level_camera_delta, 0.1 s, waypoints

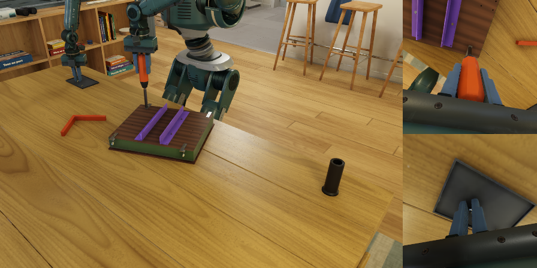R -611 646 1572, 0 100 -1, 100 0 1, 8. L -215 453 1188, 0 100 0, -98 0 22, 31. Base. Camera 661, 0 52 85, 100 0 0

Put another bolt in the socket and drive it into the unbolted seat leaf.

R500500500500500500503 L500504500500502500470 B500499500
